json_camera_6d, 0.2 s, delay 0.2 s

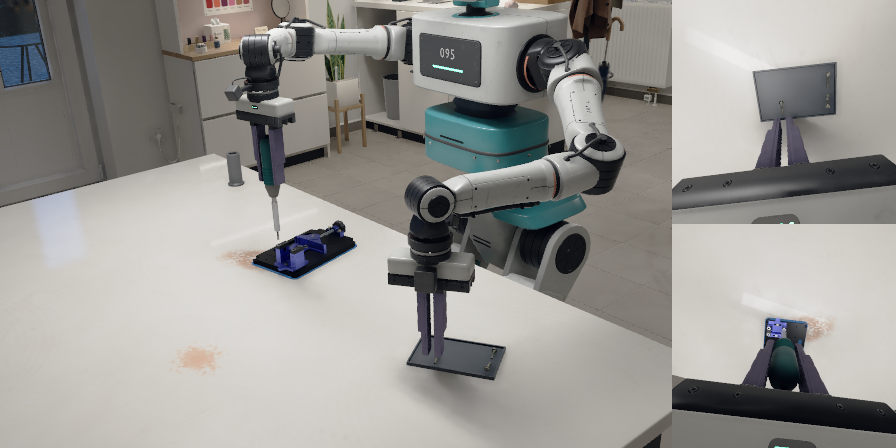R -134 -99 1529, 7 92 38, -72 -22 65, 35. L 159 201 1206, 7 92 38, 93 7 -35, 9. Base. Camera 703, -6 -92 -38
{"right": {"position": [-0.134, -0.099, 1.529], "rotation": [-0.686, 0.321, -0.653, -0.725, -0.220, 0.653], "gripper": 0.035}, "left": {"position": [0.159, 0.201, 1.206], "rotation": [0.350, -0.383, 0.855, 0.934, 0.074, -0.349], "gripper": 0.009}, "base": [0.000, 0.000, 0.000]}

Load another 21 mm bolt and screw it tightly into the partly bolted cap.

{"right": {"position": [-0.133, -0.100, 1.528], "rotation": [-0.686, 0.321, -0.653, -0.725, -0.220, 0.653], "gripper": 0.025}, "left": {"position": [0.159, 0.206, 1.209], "rotation": [0.348, -0.380, 0.857, 0.935, 0.075, -0.347], "gripper": 0.010}, "base": [0.000, 0.000, 0.000]}
